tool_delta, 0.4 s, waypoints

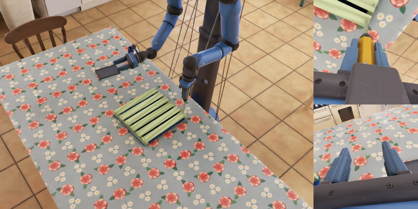R -210 1247 1453, -92 17 -36, -36 0 93, 58. L 192 1219 1193, 0 100 -1, 60 1 80, 29. Base. Camera 1414, 2 74 68, 100 -2 0

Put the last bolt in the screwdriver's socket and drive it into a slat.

R500500500 L499499503499500500472 B500500500
